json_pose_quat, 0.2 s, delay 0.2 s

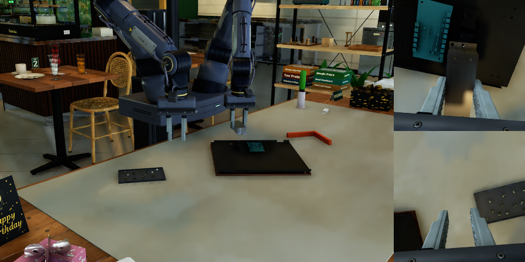R 422 -440 152, -1 0 -100, -74 -68 0, 30. L 365 -45 89, 0 -1 -100, -62 -78 1, 35. Base. Camera 1260 -1289 546, -63 71 -30, 75 67 1
{"right": {"position": [0.422, -0.440, 0.152], "rotation": [0.001, 0.916, -0.402, -0.003], "gripper": 0.030}, "left": {"position": [0.365, -0.045, 0.089], "rotation": [0.004, 0.944, -0.329, -0.001], "gripper": 0.035}, "base": [0.000, 0.000, 0.000]}

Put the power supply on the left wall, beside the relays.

{"left": {"position": [0.356, -0.120, 0.082], "rotation": [0.006, 0.923, -0.384, -0.001], "gripper": 0.000}}
